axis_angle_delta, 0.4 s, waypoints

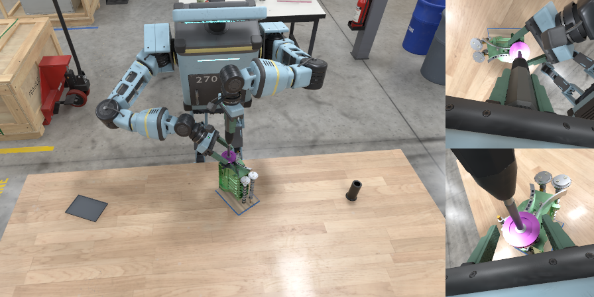R 433 9 212, 28 77 -57, 94 -34 0, 70. L 436 17 365, 0 -2 -100, -94 -34 1, 31. Base. Camera 1338 -83 1191, -69 6 -72, 9 100 0

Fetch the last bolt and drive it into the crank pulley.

right position: 0.2 0.2 -0.2; rotation: 0.34 -0.36 -0.87 0.1
left position: 0.0 0.0 -0.3; rotation: 0.84 -0.54 -0.01 0.3; gripper: 0.0
